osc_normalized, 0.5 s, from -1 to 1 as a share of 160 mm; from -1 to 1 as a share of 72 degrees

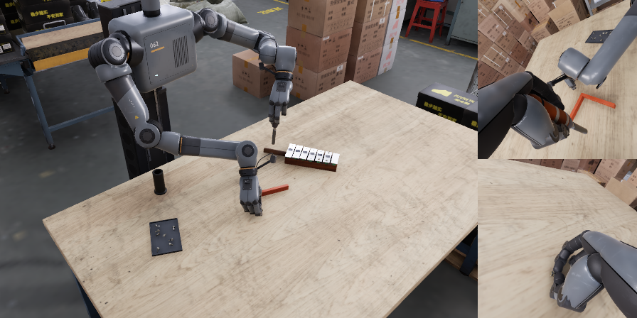R 616 -74 3, 20 17 -96, 47 -88 -6, 0, tips 18 40 106, 25 54 108, 6 44 66, -13 42 59. L 504 149 244, 0 0 -100, -50 87 0, 21, tips 16 -27 123, 25 -65 124, 6 -65 125, -14 -43 56. Base. Camera 1246 -891 991, -53 60 -59, 75 66 -1

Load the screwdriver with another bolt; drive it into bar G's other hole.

[0.000, 0.000, 0.000, 0.000, 0.000, 0.000, 1.00, -0.002, 0.006, 0.003, 0.000, -0.010, -0.001, 0.000, 0.000, 0.000, 0.000, 0.000, 0.000, 0.000, 0.000, 0.000, 0.000, 0.000, 0.000, 0.87, 0.000, 0.000, 0.000, 0.000, 0.000, 0.000, 0.000, 0.000, 0.000, 0.000, 0.000, 0.000, 0.000, 0.000, 0.000]
